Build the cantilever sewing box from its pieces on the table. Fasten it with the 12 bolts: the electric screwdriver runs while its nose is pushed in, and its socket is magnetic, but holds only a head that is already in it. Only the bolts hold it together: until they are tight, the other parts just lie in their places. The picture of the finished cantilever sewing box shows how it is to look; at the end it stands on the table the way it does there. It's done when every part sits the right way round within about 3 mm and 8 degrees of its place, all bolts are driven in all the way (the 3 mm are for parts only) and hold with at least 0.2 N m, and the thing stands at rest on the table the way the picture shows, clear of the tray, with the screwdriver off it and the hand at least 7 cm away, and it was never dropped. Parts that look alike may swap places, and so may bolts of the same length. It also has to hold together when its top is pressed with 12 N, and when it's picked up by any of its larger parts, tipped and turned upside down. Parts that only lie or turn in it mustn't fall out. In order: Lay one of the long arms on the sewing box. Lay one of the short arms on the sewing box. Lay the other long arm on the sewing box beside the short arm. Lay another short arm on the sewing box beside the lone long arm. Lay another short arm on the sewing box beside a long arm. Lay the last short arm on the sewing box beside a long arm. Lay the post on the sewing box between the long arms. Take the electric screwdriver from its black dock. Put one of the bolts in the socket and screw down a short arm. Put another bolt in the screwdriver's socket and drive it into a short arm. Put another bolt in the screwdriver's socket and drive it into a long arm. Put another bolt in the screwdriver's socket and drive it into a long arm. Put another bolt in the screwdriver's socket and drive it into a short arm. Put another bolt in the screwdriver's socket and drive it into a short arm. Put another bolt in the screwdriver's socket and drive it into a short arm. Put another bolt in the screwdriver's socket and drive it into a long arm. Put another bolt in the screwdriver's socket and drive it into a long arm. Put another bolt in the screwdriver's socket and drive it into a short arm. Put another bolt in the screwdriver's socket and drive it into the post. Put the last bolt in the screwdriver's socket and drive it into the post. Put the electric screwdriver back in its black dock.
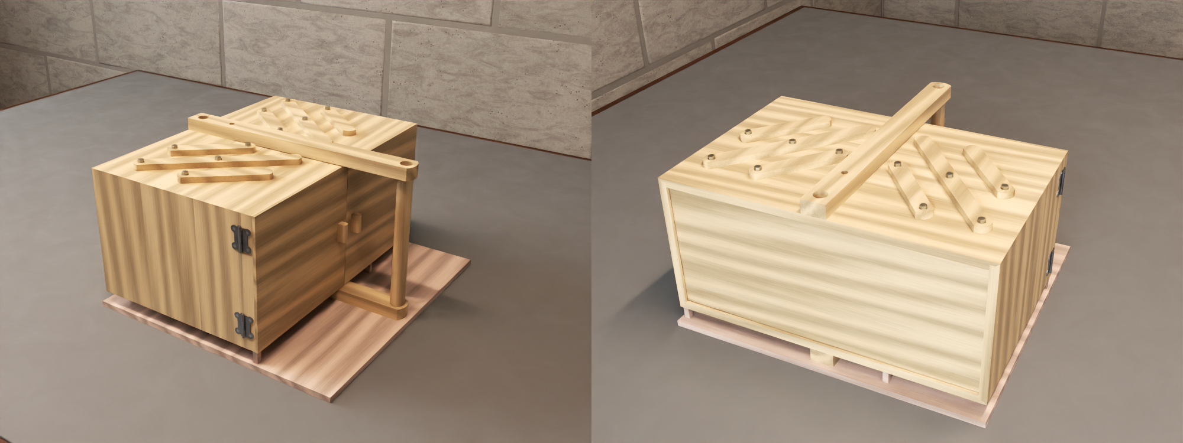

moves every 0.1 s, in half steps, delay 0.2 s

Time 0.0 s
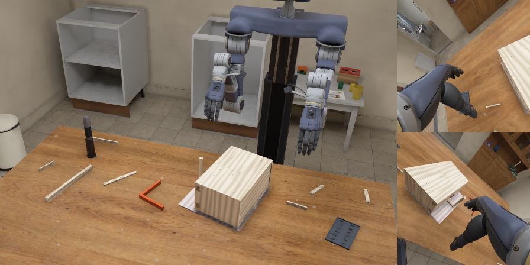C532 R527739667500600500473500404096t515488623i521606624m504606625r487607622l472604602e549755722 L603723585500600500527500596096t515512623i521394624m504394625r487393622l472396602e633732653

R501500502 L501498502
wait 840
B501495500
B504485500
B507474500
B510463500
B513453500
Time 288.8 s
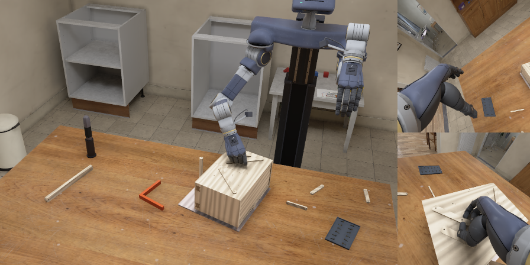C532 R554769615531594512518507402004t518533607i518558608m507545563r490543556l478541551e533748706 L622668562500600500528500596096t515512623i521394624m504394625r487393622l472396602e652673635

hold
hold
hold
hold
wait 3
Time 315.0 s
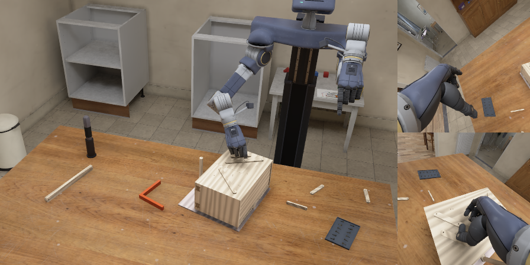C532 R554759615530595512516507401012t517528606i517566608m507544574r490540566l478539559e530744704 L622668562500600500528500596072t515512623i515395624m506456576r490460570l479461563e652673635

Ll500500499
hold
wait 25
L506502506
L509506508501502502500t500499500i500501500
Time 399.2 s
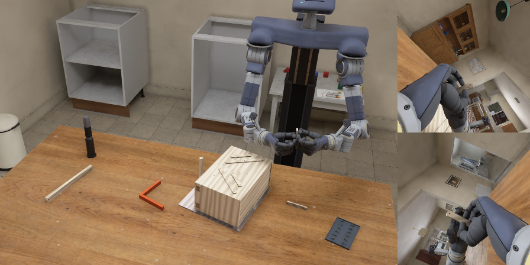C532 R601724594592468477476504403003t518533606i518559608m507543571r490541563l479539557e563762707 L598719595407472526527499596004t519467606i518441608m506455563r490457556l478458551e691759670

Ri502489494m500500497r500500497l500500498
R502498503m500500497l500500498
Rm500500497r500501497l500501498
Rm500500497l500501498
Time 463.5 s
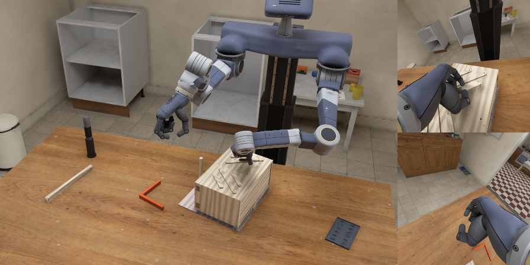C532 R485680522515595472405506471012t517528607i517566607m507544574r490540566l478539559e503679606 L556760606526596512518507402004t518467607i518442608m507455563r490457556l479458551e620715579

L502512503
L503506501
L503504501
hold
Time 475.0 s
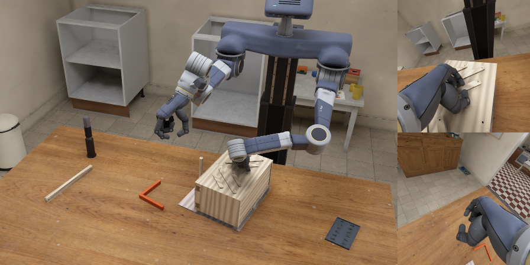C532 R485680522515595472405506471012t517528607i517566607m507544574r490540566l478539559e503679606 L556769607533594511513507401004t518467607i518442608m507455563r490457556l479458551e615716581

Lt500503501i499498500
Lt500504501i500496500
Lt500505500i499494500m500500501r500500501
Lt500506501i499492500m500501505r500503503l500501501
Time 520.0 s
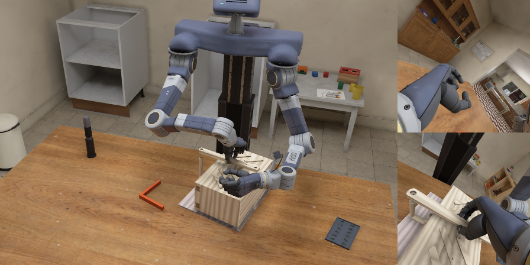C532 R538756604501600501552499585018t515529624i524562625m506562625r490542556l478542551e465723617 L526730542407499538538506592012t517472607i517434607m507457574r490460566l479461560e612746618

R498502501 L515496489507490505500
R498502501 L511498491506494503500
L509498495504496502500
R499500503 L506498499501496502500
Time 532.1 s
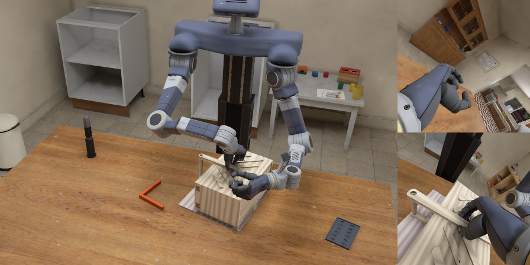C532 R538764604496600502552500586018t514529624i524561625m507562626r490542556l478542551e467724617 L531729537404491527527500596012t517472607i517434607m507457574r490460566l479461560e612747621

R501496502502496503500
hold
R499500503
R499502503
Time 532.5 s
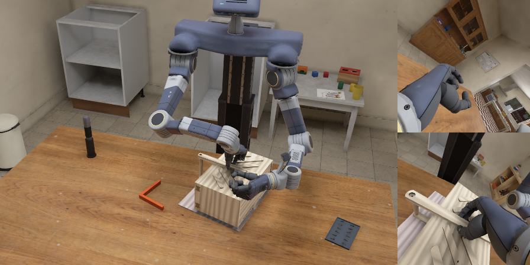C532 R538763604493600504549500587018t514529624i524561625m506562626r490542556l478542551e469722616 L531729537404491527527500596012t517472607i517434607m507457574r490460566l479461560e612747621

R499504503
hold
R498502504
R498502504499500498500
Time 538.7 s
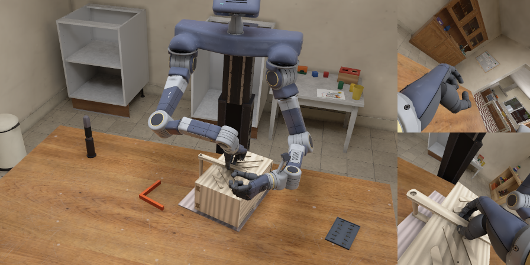C532 R538763604495600503549500587018t515529624i524561625m506561626r490542556l478542551e468723616 L531729537404491527527500596012t517472607i517434607m507457574r490460566l479461560e612747621

hold
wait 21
Rm499490495
hold
Rt503520494
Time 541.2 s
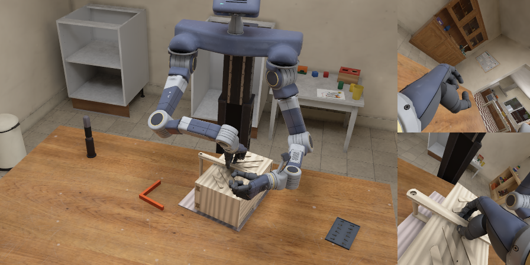C532 R538762604495600503549500587018t515529624i524561625m506561625r490542556l478542551e468723616 L531729537404491527527500596012t517472607i517434607m507457574r490460566l479461560e612747621

Rm500491496
hold
Rt502520493
hold
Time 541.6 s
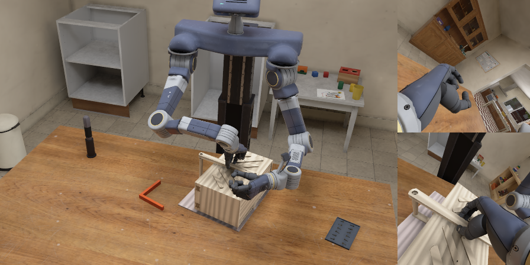C532 R538762604495600503549500587018t515529624i524561625m505561625r490542556l478542551e468723616 L531729537404491527527500596012t517472607i517434607m507457574r490460566l479461560e612747621

hold
hold
hold
Rt501520494
hold
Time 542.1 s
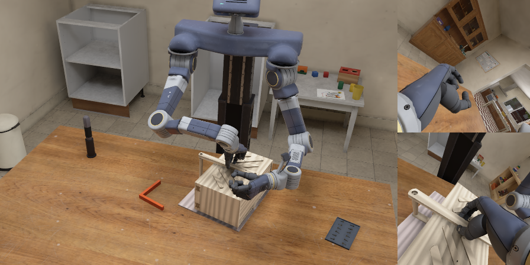C532 R538762604495600503549500587018t515529624i524562625m505561625r490542556l478542551e468723616 L531729537404491527527500596012t517472607i517434607m507457574r490460566l479461560e612747621

hold
hold
hold
hold
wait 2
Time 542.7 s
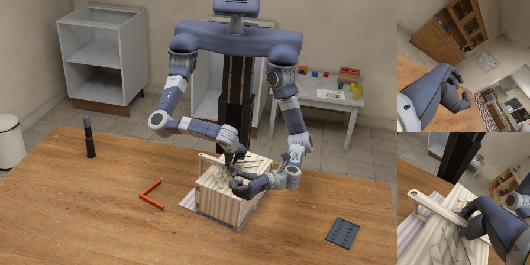C532 R538762604495600503549500587018t515529624i524561625m505561625r490542556l478542551e468723616 L531729537404491527527500596012t517472607i517434607m507457574r490460566l479461560e612747621

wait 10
R499498503500502500500
R498498504501506502500
R498502504
R499504503
Rt501520494
R499502503
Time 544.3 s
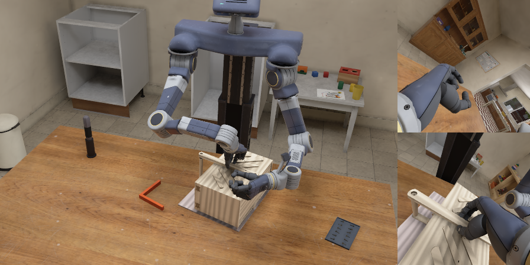C532 R538763604494600504552500586018t515529624i524561625m505561625r490542556l478542551e468723616 L531729537404491527527500596012t517472607i517434607m507457574r490460566l479461560e612747621

hold
R498502501m500491497
R498502501
R499502503499500498500
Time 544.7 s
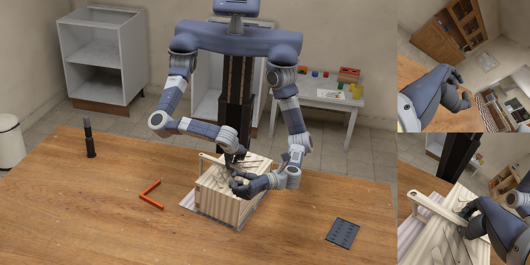C532 R538763604494600504551500586018t514529624i524561625m505561625r490542556l478542551e468723617 L531729537404491527527500596012t517472607i517434607m507457574r490460566l479461560e612747621

R498502504i499490496
R498502504499500498500
R499502503498500497500m500491496
R499502503i498491497
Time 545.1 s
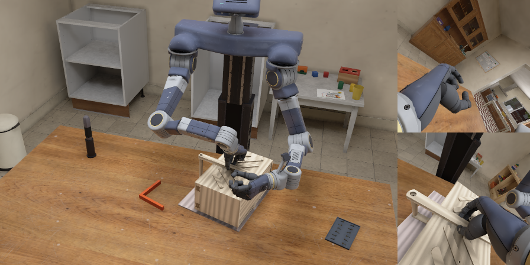C532 R538764604495600503552500586018t514529624i524561625m506561626r490542556l478542551e467724617 L531729537404491527527500596012t517472607i517434607m507457574r490460566l479461560e612747621

hold
Rt502521493
hold
hold
hold
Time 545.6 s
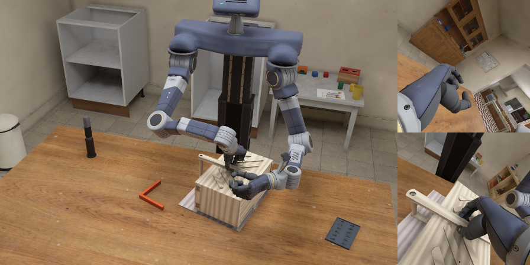C532 R538764604496600502552500586018t514529624i524561625m506561625r490542556l478542551e467724618 L531729537404491527527500596012t517472607i517434607m507457574r490460566l479461560e612747621

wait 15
Rm499490496
hold
hold
hold
Rt503520494
hold
hold
hold
Rm500491496
hold
hold
hold
hold
hold
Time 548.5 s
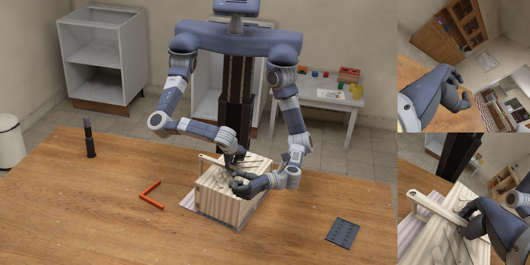C532 R538764604496600502552500586019t514528624i524562625m506562625r490542556l478542551e467724618 L531729537404491527527500596012t517472607i517434607m507457574r490460566l479461560e612747621

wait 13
Rt501514496i499494498m500494497
Rt500503499i500499499m500498499
Rt500499500i500501500m500501500
Rt500498500i500502500m500502500
Rt500497500i500503500m500504500
Rt500497500i500504500m500504500
Ri500504500m500504500
Rt501500500m500503500r500498503l500499501
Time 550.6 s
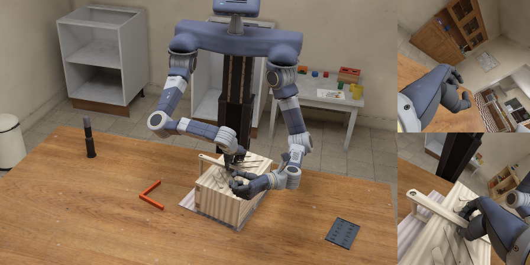C532 R538764604496600503552500586026t514525624i524565625m506566625r490542556l478542551e467725618 L531729537404491527527500596012t517472607i517434607m507457574r490460566l479461560e612747621

Ri500502500r500498506l500498505
Rr500499505l500499504
Rr500500503l501499506
R499494503r500500502
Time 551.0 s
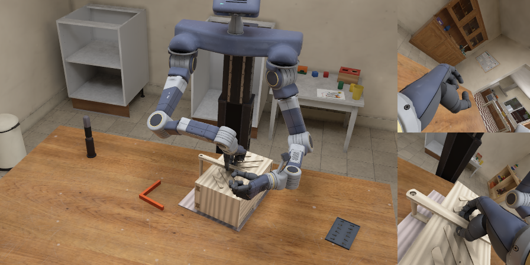C532 R538764604496600503552500586029t515525624i524568625m506569625r490541561l478540554e467725618 L531729537404491527527500596012t517472607i517434607m507457574r490460566l479461560e612747621

R499484503r500500502l500499504
R499468503r500500502e496484489
R499456503r500500502l500500501 Le507496496
R498454501r500500502
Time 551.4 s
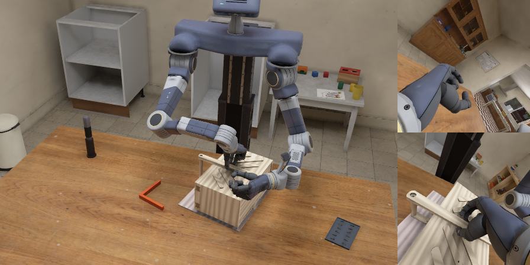C532 R538761604496600502552500586029t515525624i524568625m506569625r490541563l478539559e467723616 L531729537404491527528500596012t517472607i517434607m507457574r490460566l479461560e612747621

R499464503r500500502e496476486
R499482503
hold
hold
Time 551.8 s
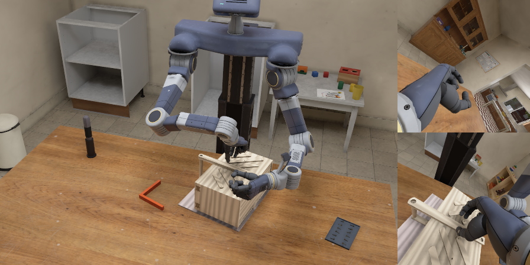C532 R538753604496600502551500586029t515525624i524568625m506569625r490540566l479539559e466719614 L531729537404491527527500596012t517472607i517434607m507457574r490460566l479461560e613747621

hold
hold
hold
R498498504
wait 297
B499500500
B491502500
B477505500
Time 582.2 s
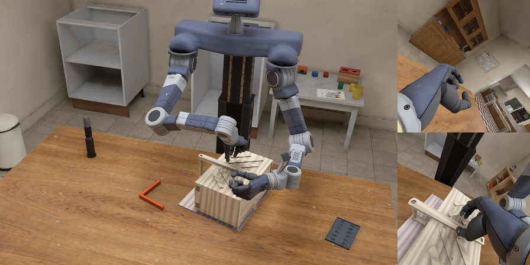C532 R538753604496600503552500586029t515525624i524568625m506569625r490540566l479539559e466719614 L531729537404491527527500596012t517472607i517434607m507457574r490460566l479461560e613747621

L503494510500500500500 B463508500
B453511500
B447512500
B446512500
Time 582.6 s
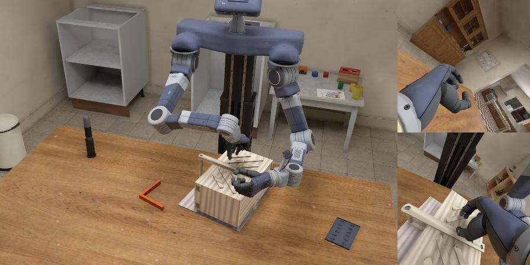C532 R541754611497600503552499586029t515525624i524568625m506569625r490540566l479539559e470719622 L535730544404491527528499596012t517472607i517434607m507457574r490460566l479461560e617747630

B450511500
B458510499
B469507499
B483503500
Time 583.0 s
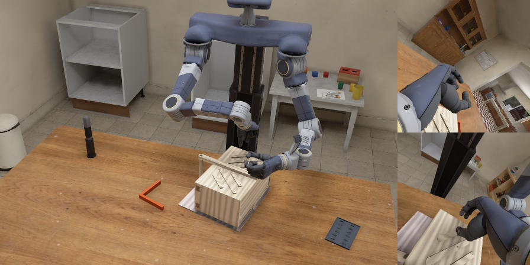C532 R554753634496600502551500586029t515525624i524568625m506569625r490540566l479539559e482719643 L548728567404491527527500596012t517472607i517434607m507457574r490460566l479461560e629747650

hold
hold
hold
hold
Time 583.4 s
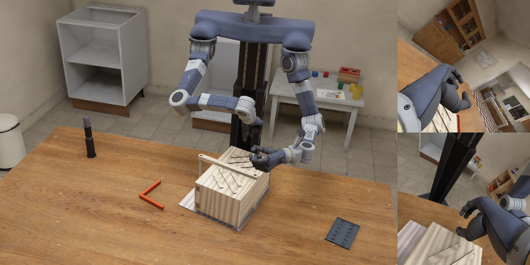C532 R558753642496600502552500586029t515525624i524569625m506569625r490540566l479539559e486719651 L551728575404491527528500596012t517472607i517434607m507457574r490460566l479461560e633747658

L503494510
hold
hold
hold
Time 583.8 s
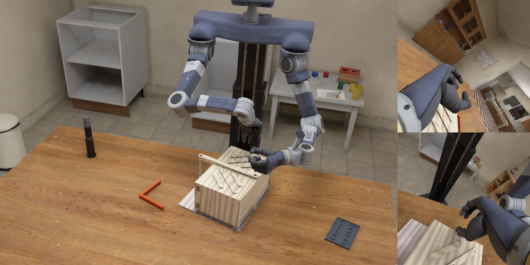C532 R557753641496600503552500586029t515525624i524569625m506569625r490540566l479539559e486719651 L551729574404491527528500596012t517472607i517434607m507457574r490460566l479461560e633747658

hold
hold
hold
hold
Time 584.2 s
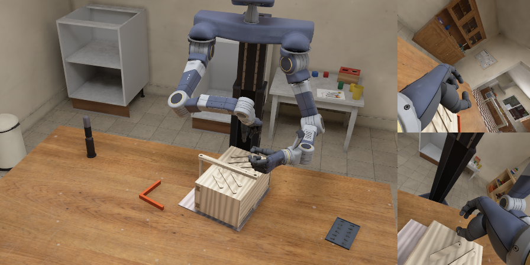C532 R557753641496600503552500586029t515525624i524569625m506569625r490540566l479539559e486719651 L551729574404491527528500596012t517472607i517434607m507457574r490460566l479461560e633747658

hold
hold
Rt500495501i500507502m500503501r500499502
Rt500484502i499516503m500513502r499498516l501497506
Rt500472501i498528501m499526502r498511540l500501528
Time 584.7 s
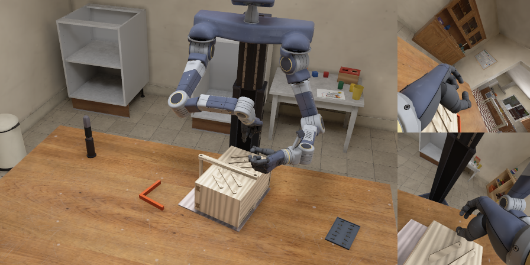C532 R558753641496600503552500586030t515524624i524569625m506569625r490540566l479539559e486719651 L551729574404491527528500596012t517472607i517434607m507457574r490460566l479461560e633747658

Rt500470498i497526498m498531499r497550552l497527546
Rt500479496i498519496m498523498r498565536l493557538
Rt500490497m499513498r499552512l494558514
Rr500520499
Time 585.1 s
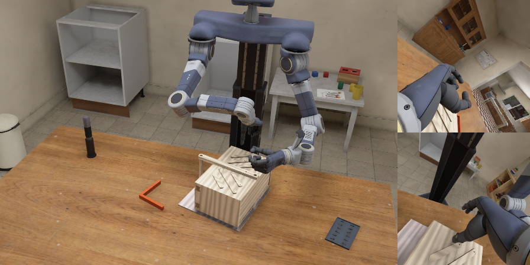C532 R558753641496600503552500586090t515494625i521599626m505598627r488568619l478552601e486719651 L551729574404491528528500596012t517472607i517434607m507457574r490460566l479461560e633747658

Rr500508499l499515494
Rl499507497
Rl499505498
hold
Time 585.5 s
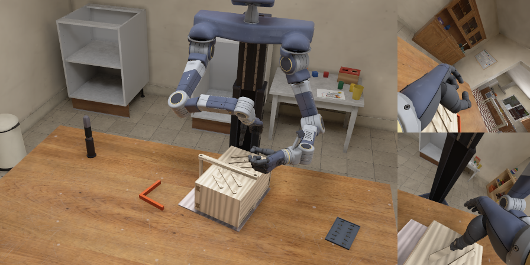C532 R558753641496600503552500586096t515488623i521605624m504607626r487606622l472601604e486719651 L551729574404491527528500596012t517472607i517434607m507457574r490460566l479461560e633747658

hold
hold
hold
hold
hold
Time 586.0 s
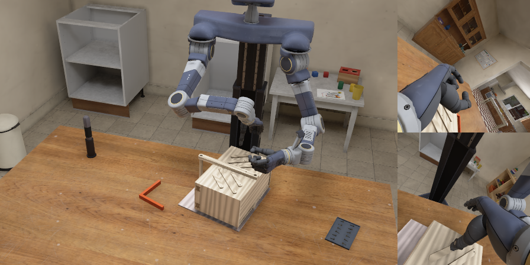C532 R558753641496600503552500586096t515488623i521605624m504607626r487607622l472604602e486719651 L551729574404491527528500596012t517472607i517434607m507457574r490460566l479461560e633747658

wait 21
R498496504500502500500
R498488504500506500500
R493474504500514500500t500514502i500488501m500491500r500491500l501494503
R488460503500524500500t500518502i500484501m500488500r500488500l501491505
R480444505502534499500t500516501i500487501m500489500r500489499
R470430508502544499500t500504500i500495500m500489500r500489500l500495503
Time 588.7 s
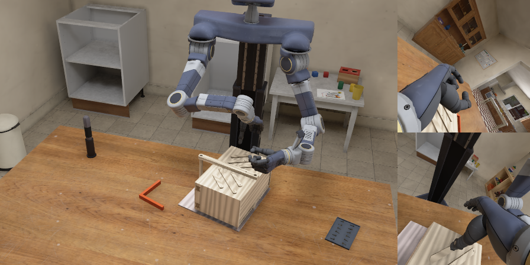C532 R557750642496600503556500583096t515491623i521602625m504604626r487605622l472603603e484718652 L551729574404491528528500596012t517472607i517434607m507457574r490460566l479461560e633747658

R457426509503552501500t500500499i500499500m500500499r500495500l500493503e442492524
R444430512505556501500t500511500i500493500m500498500r500494500l500493502
R435438515507558500500t501528497i500486499m500495499
R426448515507558500500t503541491i500478497m500488499e423492554
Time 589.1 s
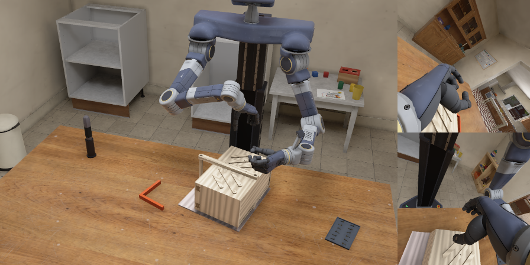C532 R549734643498600506583499556071t515505624i521589626m504592625r487590622l472592608e471717658 L551729574404491528528500596012t517472607i517434607m507457574r490460566l479461560e633747658

R418458515507558500500t500491500i500504500m500496500e414482566
R412466516507556500500
R410472516509556499500
R407476515511556498500e448506593
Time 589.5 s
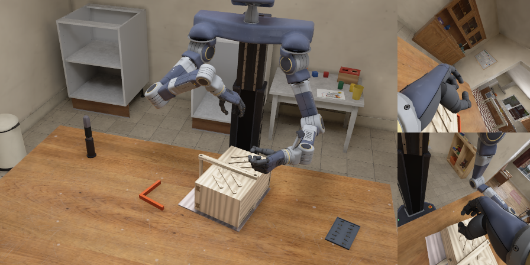C532 R533723646502599511599497513041t516525623i521578625m504585625r487587622l472588609e454716673 L551729574404491528528500596012t517472607i517434607m507457574r490460566l479461560e633747658

R406478513511554498500e441486601
R406480513508554498500e453484602
R409480514508554498500
R409478514509554495500e478490594
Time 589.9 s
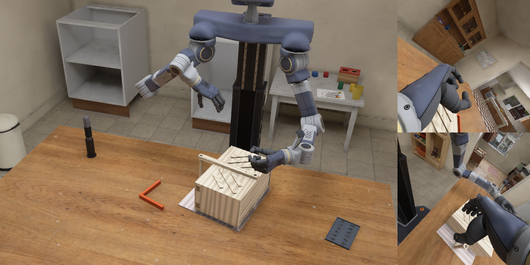C532 R512718649509598516595496470063t515508624i521586625m504586625r487587622l472588609e443716695 L551729574404491528528500596012t517472607i517434607m507457574r490460566l479461560e633747658

R410476513508554493500e481478599
R410476513506552494500
R409478514505552493500
R410478516503552489500e509502571
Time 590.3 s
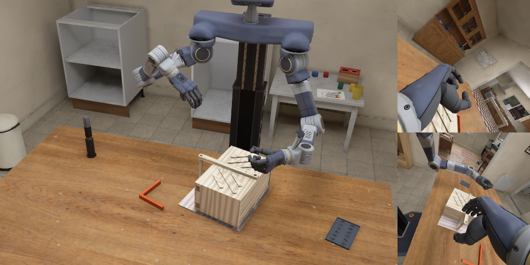C532 R495714651520597516578494437063t515508624i521586625m504586625r487587622l472588609e439714712 L551729574404491528528500596012t517472607i517434607m507457574r490460566l479461560e633747658

R410476516500552488500
R411476517499552487500
R411478522498550485500
R410482524497550483500
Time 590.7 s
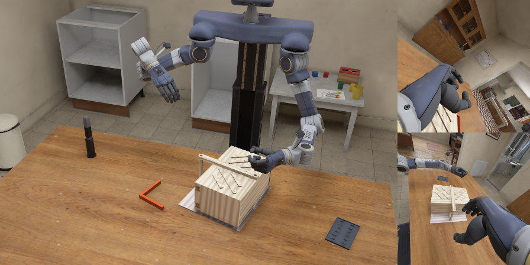C532 R474709654532594507546491412063t515508624i521586625m504586625r487587622l472588609e442715728 L551729574404491528528500596012t517472607i517434607m507457574r490460566l479461560e633747658

R410486524496550481500
R408490525494548478500
R409496530491546477500
R408504533491546477500
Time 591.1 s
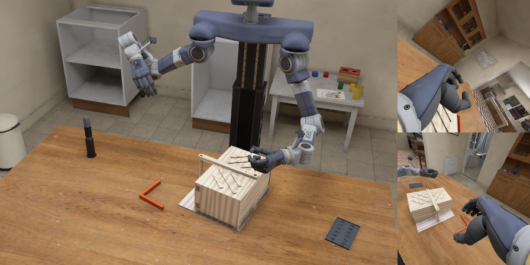C532 R454704657545589490506485401063t515508624i521586625m504586625r487587622l472588609e447718738 L551729574404491528528500596012t517472607i517434607m507457574r490460566l479461560e633747658

R409510534489546477500e530536504
R413514537486544476500e530546485
R416522539486542476500e529548474
R418530538486540476500e526544469
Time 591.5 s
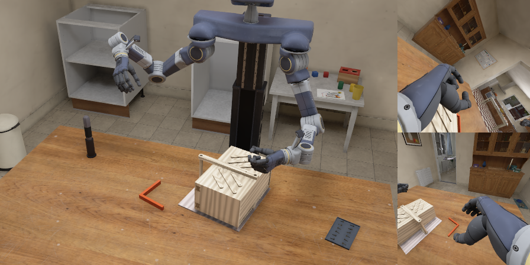C532 R433704663553578465468480407063t515508624i521586625m504586625r487587622l472588609e454725742 L551729574404491528528500596012t517472607i517434607m507457574r490460566l479461560e633747658

R421536539486538476500e526538469
R425542539485538479500e526534469
R427548538483540480500e527534466
R431552536482538481500e527532466
